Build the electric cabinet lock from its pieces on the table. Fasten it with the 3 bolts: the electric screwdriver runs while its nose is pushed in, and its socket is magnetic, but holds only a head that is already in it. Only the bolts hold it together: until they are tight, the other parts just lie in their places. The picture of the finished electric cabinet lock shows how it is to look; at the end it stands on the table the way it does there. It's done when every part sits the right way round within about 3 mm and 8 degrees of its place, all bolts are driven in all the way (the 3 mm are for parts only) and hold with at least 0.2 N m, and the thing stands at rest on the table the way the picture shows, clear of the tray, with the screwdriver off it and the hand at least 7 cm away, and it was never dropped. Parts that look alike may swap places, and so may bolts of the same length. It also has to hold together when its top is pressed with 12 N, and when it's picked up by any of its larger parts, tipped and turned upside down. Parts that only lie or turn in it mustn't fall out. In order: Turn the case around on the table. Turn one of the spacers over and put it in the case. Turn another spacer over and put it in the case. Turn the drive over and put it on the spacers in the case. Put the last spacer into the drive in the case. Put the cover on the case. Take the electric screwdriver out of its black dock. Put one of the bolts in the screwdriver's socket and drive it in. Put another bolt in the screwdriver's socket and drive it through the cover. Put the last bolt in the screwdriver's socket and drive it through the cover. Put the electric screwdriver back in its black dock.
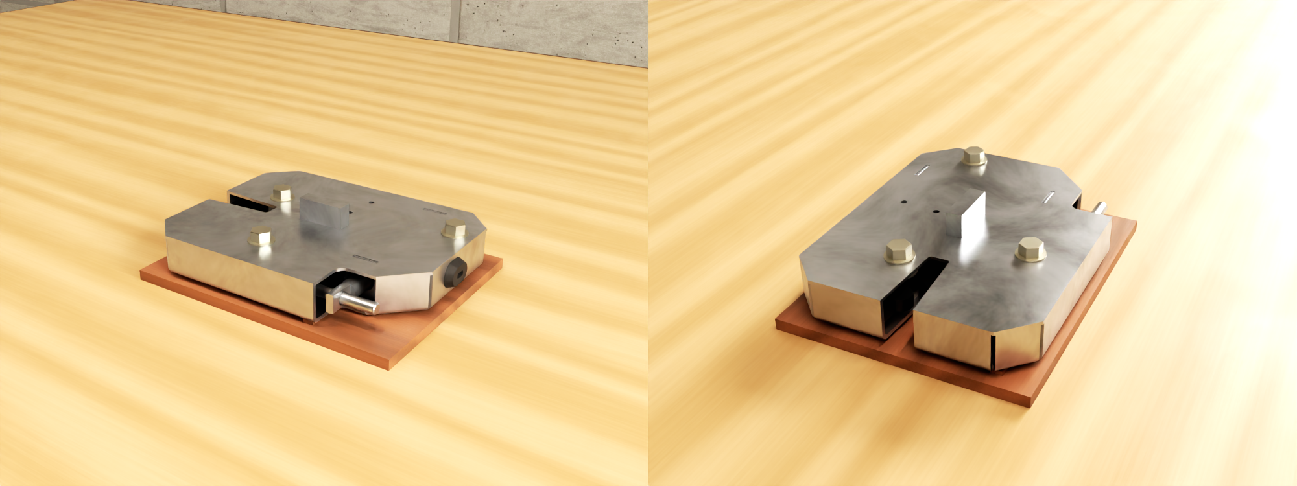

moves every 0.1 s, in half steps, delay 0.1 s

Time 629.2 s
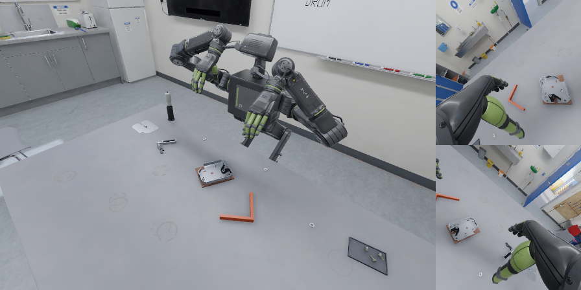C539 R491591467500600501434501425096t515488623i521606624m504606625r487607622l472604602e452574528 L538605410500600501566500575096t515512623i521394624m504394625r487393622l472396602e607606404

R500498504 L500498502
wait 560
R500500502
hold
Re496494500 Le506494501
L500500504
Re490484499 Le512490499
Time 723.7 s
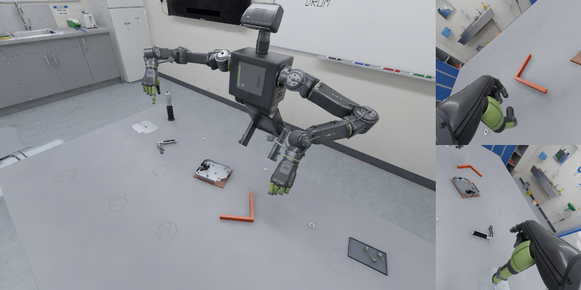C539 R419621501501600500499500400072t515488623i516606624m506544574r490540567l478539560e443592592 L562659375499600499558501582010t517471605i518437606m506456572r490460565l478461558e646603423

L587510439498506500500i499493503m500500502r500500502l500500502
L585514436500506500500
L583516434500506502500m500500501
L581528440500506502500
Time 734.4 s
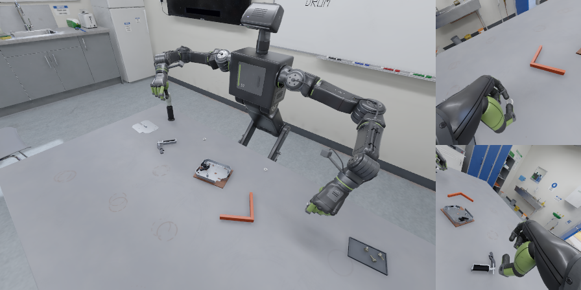C539 R436619486510595470492471405018t517523607i517569607m506544574r490540567l478539560e445592596 L586655360486594533568485572004t518466607i518440607m506455563r490457556l478458551e648597424

R539498470477504494500t500499500 L420476556535502512500
R540500468479504492500t500501500 L422478552535502512500
R540498468479504492500t500503499i500496499m500500499r500501499l501500499 L425476549537502512500
R540496468479504494500t501507498i502492497m500500497r500500497l501500497 L425478547535502512500
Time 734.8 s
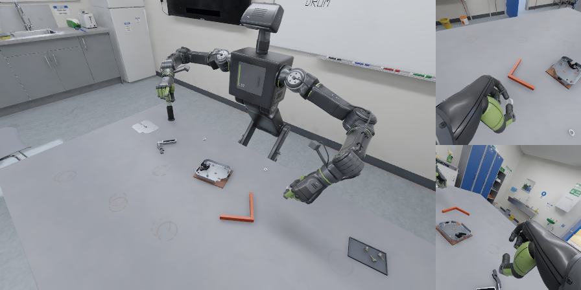C539 R445618478514588454487456411017t517524606i517568607m506544574r490540567l478539560e445593596 L568649373480580556571473565004t518466607i518440607m506455563r490457556l478458551e641605420

R540494468479502494500t501510497i502489496 L424480551535502512500
R541494468479502492500t500500501i499503501m500500501r500500501l500500501 L424482556535502512500
R541496468479504492500l500500502 L423482560535502512500
R544496466479504494500 L421478564535502512500
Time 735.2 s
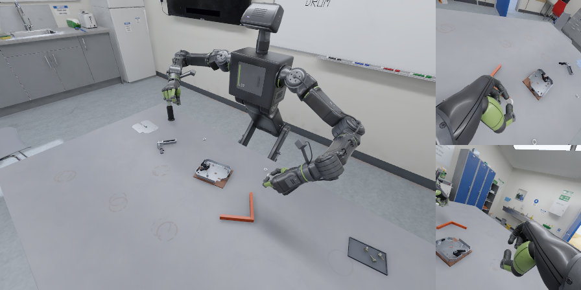C539 R454617470518579441482444419006t517532604i519560605m506544572r490540564l479539558e444597593 L551644384475560576575463555004t518466607i518440607m506455563r490457556l478458551e632613417

R545496468479502494500m500500501 L421476562535502512500
R543496470479502494500 L425478563535502514500
R541496472479504494500 L425480563535502514500
R539494470477504492500 L424480556535502512500
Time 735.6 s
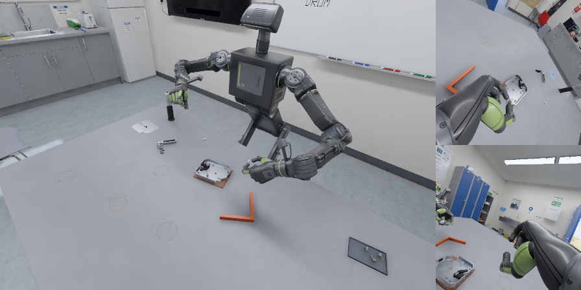C539 R464617462520567429478433430014t517527606i517568608m506544574r490540566l479539560e445612587 L533638398472536589580457542004t518466607i518440607m506455563r490457556l478458551e623621416

R538496468479504492500 L422478554535502512500
R534500467481504494500 L424478556535502512500
R529502469482504496500 L423478560535502512500
R523504472486504497500 L421482564535502512500e446536517
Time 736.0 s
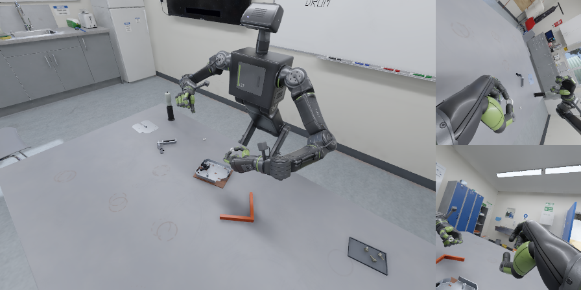C539 R472616454522554419471424442014t517527606i517568608m506544574r490540566l479539560e453633578 L516633410472508596585455529004t518466606i518440607m506455563r490457556l478458551e611629417

R517506476490502497500 L419486562535500512500
R513508475 L419484562535500512500
R511508475 L419482560535502512500
R511508475 L419478562535502512500
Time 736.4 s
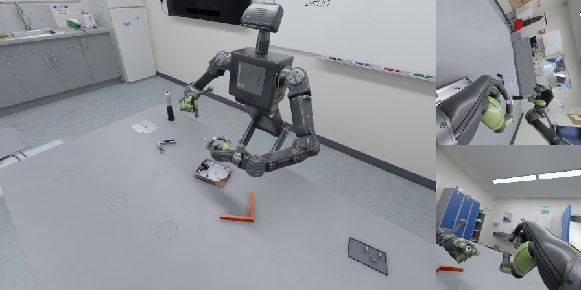C539 R476617448522548415469421448014t517527606i517568608m506544574r490540566l479540560e460644570 L498629424474480594589457516004t518466606i518440607m506455563r490457556l478458551e598638421

R508510477 L426478559531502509500
R508512477 L445484547525500507500
R508512477 L465490531517500506500
R508510479 L486496515
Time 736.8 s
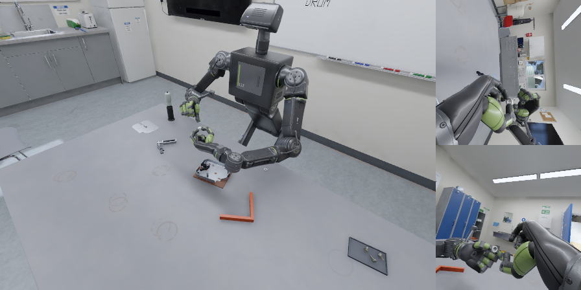C539 R478620442522548415469421448014t517527606i517568608m506544574r490540566l479540560e462647564 L482624435478456587592462504004t518466606i518440607m506455563r490457556l478458551e583644429

R506508483 L498496504502498500500
hold
hold
hold
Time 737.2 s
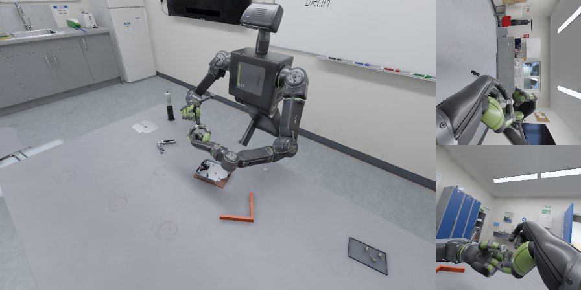C539 R479622438522548415469421448014t517527606i517568608m506544574r490540566l479540560e463649561 L480623436478453585593463503004t518466606i518440607m506455563r490457556l478458551e582646430

hold
hold
hold
hold
hold
hold
hold
hold
R502498500
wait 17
R502500498498498498500
R501502492496492496500
R499504490495488493500
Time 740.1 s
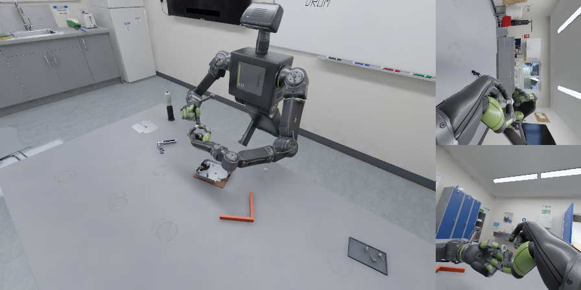C539 R479622438522547415469421448014t517527606i517568608m506544574r490540566l479540560e463649561 L480623436478453585593463503004t518466606i518440607m506455563r490457556l478458551e582646430

R499506490493488491500 Li501505497
R501504490495490493500
R503502490
R505502490
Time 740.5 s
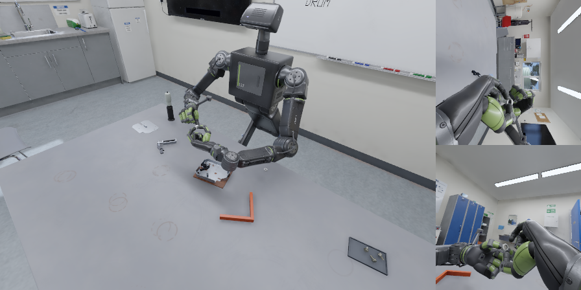C539 R479623436532542415469420448014t517527606i517568608m506544574r490540566l479540560e460646560 L480623436478453585593462503004t518466607i518440607m506455563r490457556l478458551e582646430

R507504491
R505500492
hold
R502498500
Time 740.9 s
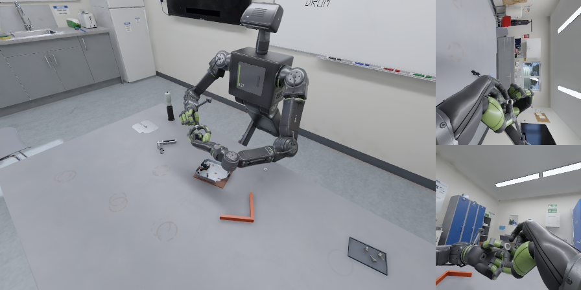C539 R479624433532542415469420448014t517527606i517568608m506544574r490540566l479540560e460646558 L480623436478453585593463503004t518466607i518440607m506455563r490457556l478458551e582646430

Rt500504500i500497500
Rt500505500i501490500
Ri501495500
Ri501495500
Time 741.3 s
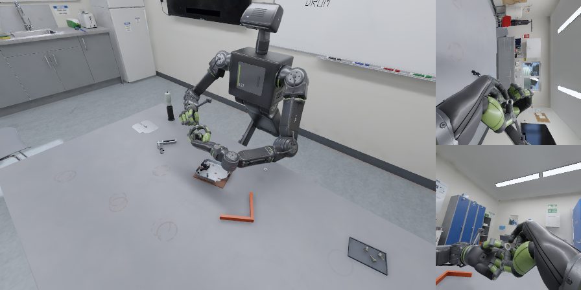C539 R479624433532542415469420448008t517530607i518562608m506544574r490540566l479540560e460647558 L480623436478453585593463503004t518466607i518440607m506455563r490457556l478458551e582646430

Ri500499500
Rt501501500i500499500
Rt501503500
Rt500504500
Rt500501499i500498499 Li501505498
Rt500502498i500495498m500500498r500500498l500500499
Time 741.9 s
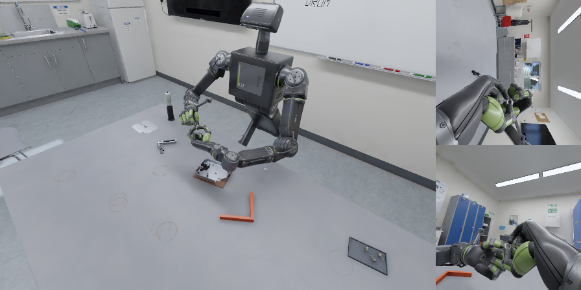C539 R479624433532542415469420448004t518533607i518561608m506544574r490540566l479540560e460647558 L480623436478453585593463503004t518466607i518440607m506455563r490457556l478458551e582646430

Rt501504497i501493497m500500497r500500497l500500497
Rm500500497l501500497
Rt501503499i501496498m500500497r500500497
Rt501504499m500500497r500500497l501501498
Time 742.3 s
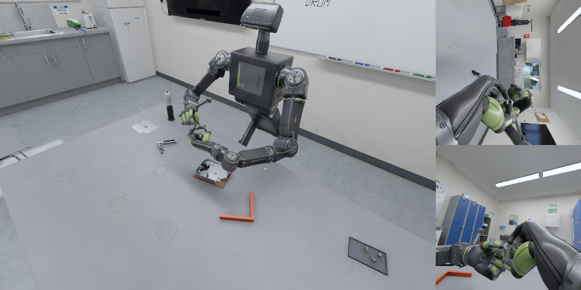C539 R479624433532542415469420448003t517533606i518559608m506544571r490540564l479540557e460647558 L480623436478453585593462503004t517466607i518440607m506455563r490457556l478458551e582646430

Rt501505498i501495498m500500497l500500498
Ri501494498m500500497r500500497l500500498
Rt501506497i501494497m500500497l500500498
Rt501506498i501493497m500500497r500501497l500501498
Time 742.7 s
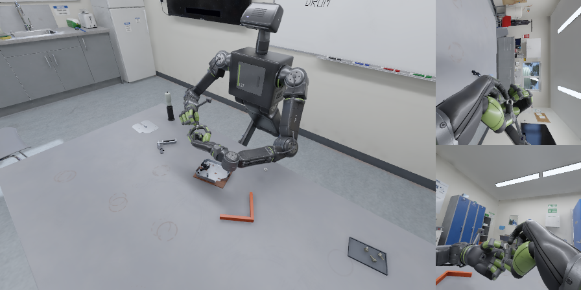C539 R479624433532542415469420448003t518534606i518560608m506544568r490540561l479540555e460646558 L480623436478453585593462503004t517466607i518441607m506455563r490457556l478458551e582646430

Rm500500497l500501498
Rr500501498l500501498
Rm500501498r500501498l500501498
hold
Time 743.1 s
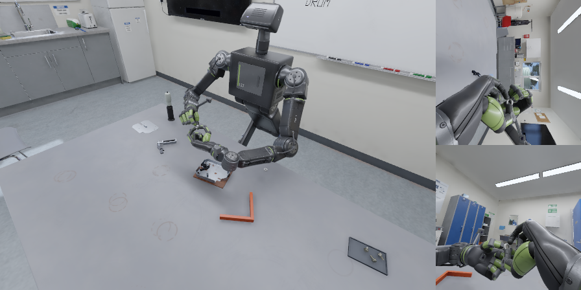C539 R479624433532542415469420448003t517534606i518559608m506544563r490541557l478542551e460646558 L480624436478453585593462503004t517466607i518441607m506455563r490457556l478458551e582646430

Rr500501499
Rr500502499
Lt501493496
hold
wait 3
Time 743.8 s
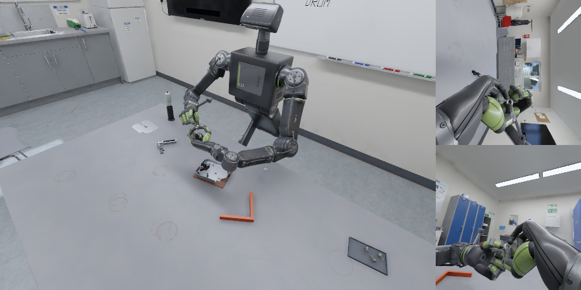C539 R479624433532542415469420448004t517534606i518559608m506545563r490543556l478542551e460646558 L480624436478453585593462503004t518466606i518440607m506455563r490457556l478458551e582646430

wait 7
L502498502t500496498i500503499
Lt500499500i500501500
L502502496t500502500i500498500
L506508483t500504500i500496500
L509512471t500507500i499492500m500501502r500501502l500501501
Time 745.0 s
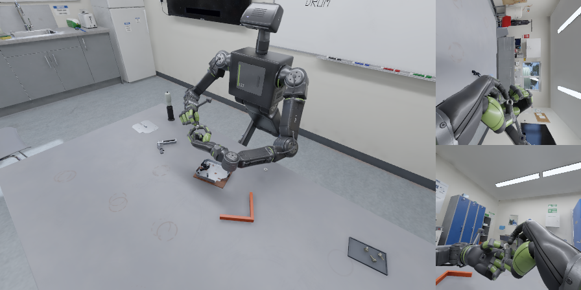C539 R479624433532542415469420448004t518533607i518559608m506545563r490543556l478542551e460647558 L480624436478453585593463503004t517467607i518440607m506455563r490457556l478458551e582646430

L511514469m500501506r500502504l501502503
L508510477m500500507r501503505l501503504
L505504490t500501500m500500506r500501506l501501505
Lm500500506
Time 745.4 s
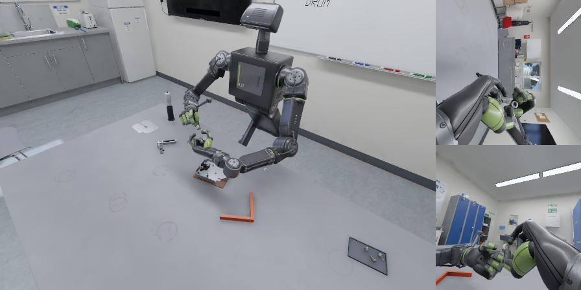C539 R479624433532542415469420448004t518533607i518559608m506545563r490543556l478542551e460647558 L482627430478453585593462503014t517474607i517433607m506456568r490459559l478460554e581644429

Lr500500504l500501503
Ll500500502
Lm500500501r500500502l500500502
hold
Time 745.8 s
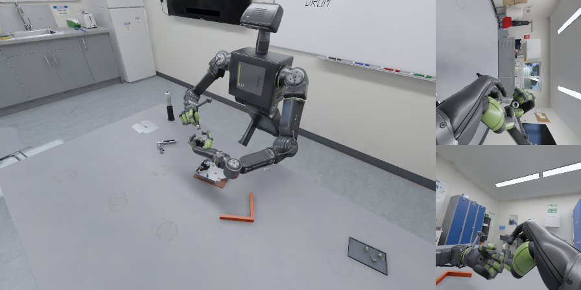C539 R479624433532542415469420448004t518533607i518559608m506545563r490543556l478542551e460647558 L482627430478453585593463503014t517474607i517432607m506456574r490460565l479461558e581644429

Lr500500501
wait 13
Rt500507497
hold
hold
hold
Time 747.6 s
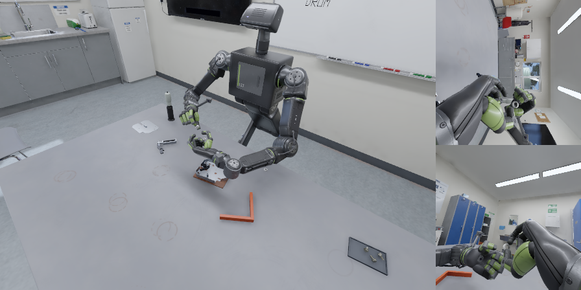C539 R479624433532542415469420448004t517533607i518559608m506545563r490543556l478542551e460647558 L482627430478453585593463503014t517474607i517432607m506456574r490460566l479461559e581644429

hold
hold
Ri501494497
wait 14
Rt501507496
hold
hold
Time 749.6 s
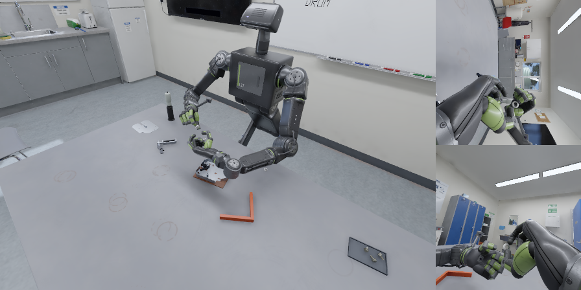C539 R479624433532542415469420448004t517533607i518559608m506545563r490543556l478542551e460647558 L482627430478453585593463503014t517474607i517432607m506456574r490460566l479461559e581644429

hold
R504500500 L502500498
R506510501510502501500 L506510483
R508520497520502504500 L509512469498502500500
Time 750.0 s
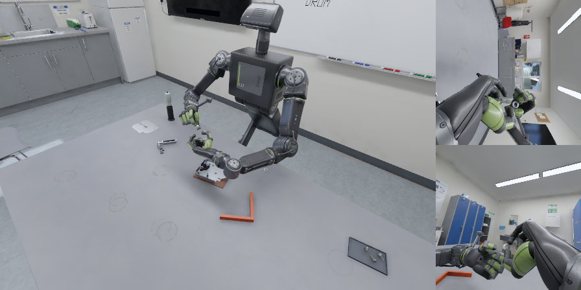C539 R480624433532542415469420448004t517533607i518559608m506545563r490543556l478542551e460647558 L482627429478453585593463503014t517474607i517432607m506456574r490460566l479461559e581644429

R513528493525502509500e477478488 L511496469488502499500
R515536491531504509500 L513476475478500496500
R513538493533504509500 L525462476471500493500e526460458
R513538493535504512500 L537462474467500491500
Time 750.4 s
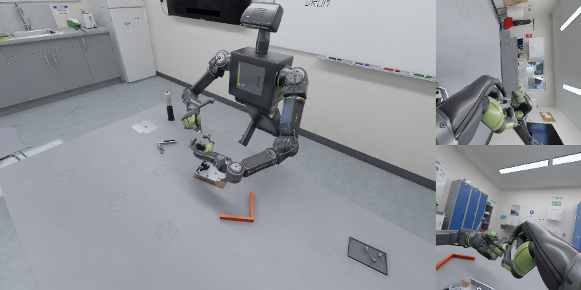C539 R482632432528559424471430435004t517533607i518559608m506545563r490543556l478542551e457643555 L484627423478461589592461506014t517474607i517432607m506456574r490460566l479461559e581640425

R513538491535504512500 L545468468465500490500
R515540489535504510500 L548476467463500492500
R515540491533504509500 L550482467461500492500
R513540491533504509500 L552488467463500490500
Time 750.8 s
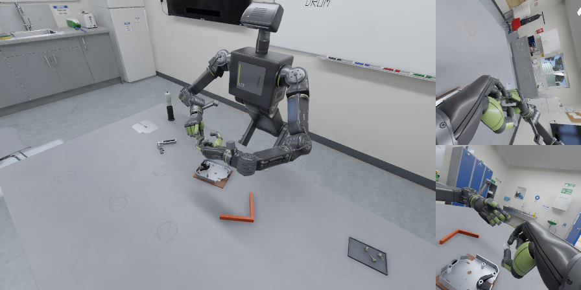C539 R484642431520578441474447419004t517533607i518559608m506545563r490543556l478542551e454640547 L493621417476487596589458517014t517474607i517432607m506456574r490460566l479461559e589631417

R511540491535504510500 L551490469463500490500
R511540489535502510500 L549490471463500492500
R515542489533502509500 L551490473463502492500
R517542490533504511500 L551490473463502490500
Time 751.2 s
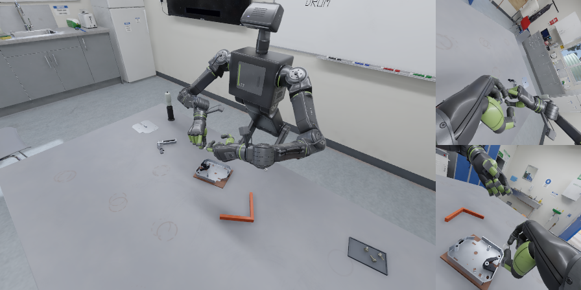C539 R486652429513592463476467409004t517533606i518559608m506545563r490543556l478542551e454638536 L504621409475516595586458530014t517474607i517432607m506456574r490460566l479461559e599623412

R515542491533504511500e513484437 L551492473465500490500
R513542491533504509500 L549494473463500490500e539464490
R511540491533504509500t501506497 L547494475463500490500
R509538493529504509500 L545490472463500492500
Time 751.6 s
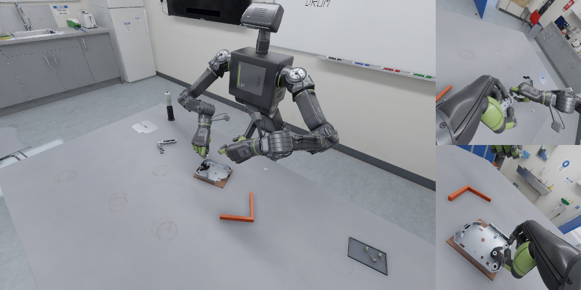C539 R489662428504599488475489404003t517534606i518559608m506545563r490543556l478542551e458635523 L516621403478544587583461541014t517474607i517432607m506456574r490460566l479461559e608615409

R504530496519502506500 L547492473463502490500
R502522500512502503500 L547492473463502490500
R500520504 L547492475463500490500
R500518504 L547492475463500490500
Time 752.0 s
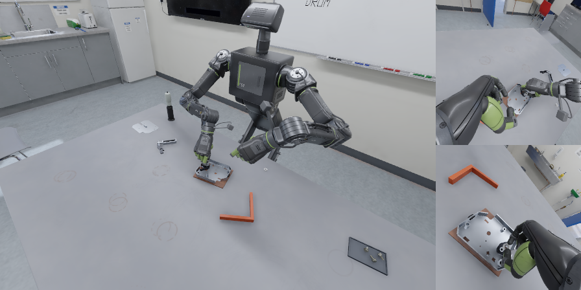C539 R490669427499600504473504404003t518533606i518559608m506545563r490543556l478542551e462634516 L526621395482568571580468550014t517474607i517432607m506456574r490460566l479461559e615609409

L547494475465500490500
L547496475463500492500
R500498502 L547496477463500492500
L547496477463500490500
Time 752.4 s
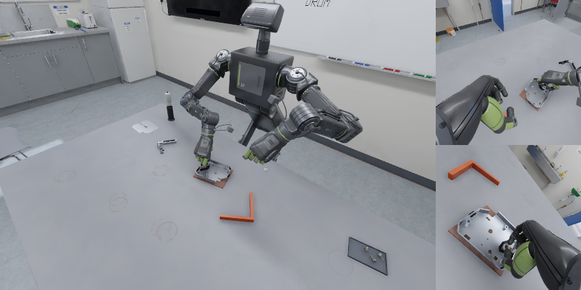C539 R490672427499600505473504404003t518533606i518559608m506545563r490543556l478542551e462635516 L537620388488586550578478558014t517474607i517432607m506456574r490460566l479461559e624604410

L547496475463500490500
L547498475463500490500
L547498477465500490500
L544498478467500491500
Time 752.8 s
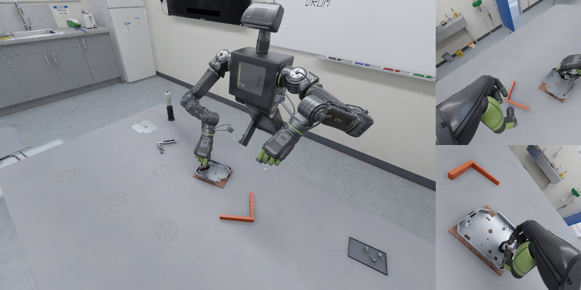C539 R490672427499600505473504404003t518533606i518559608m506545563r490543556l478542551e462635516 L548621381495597523577489563014t517474607i517432607m506456574r490460566l479461559e634599414

L536498484471500493500
L527498489478500496500
R500498502 L515498495488500497500
hold
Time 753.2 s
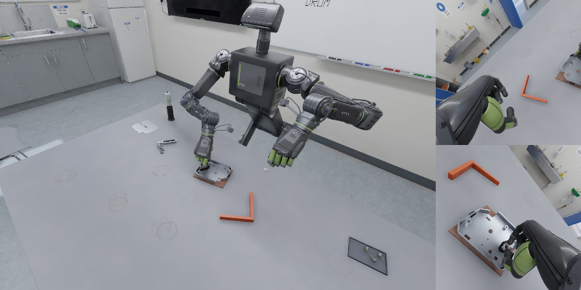C539 R490672427499600505473504404003t518533606i518559608m506545563r490543556l478542551e462635516 L556621376500600502576499565014t517474607i517432607m506456574r490460566l479461559e642595418

hold
hold
hold
hold
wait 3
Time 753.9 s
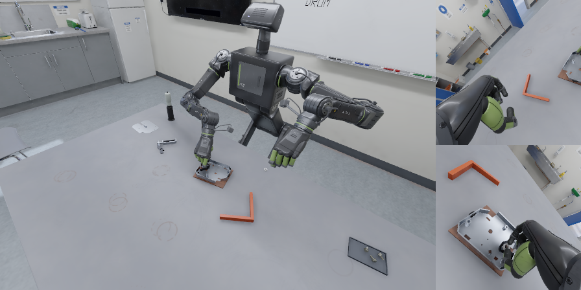C539 R490672427499600505473504404003t518533606i518559608m506545563r490543556l478542551e462635516 L557621376501600501576499565014t517474607i517432607m506456574r490460566l479461559e642594419

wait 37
R500498502500500502500
R500502502497498506500
R500504502495498510500
R500506504495500508500
R500504502498500504500
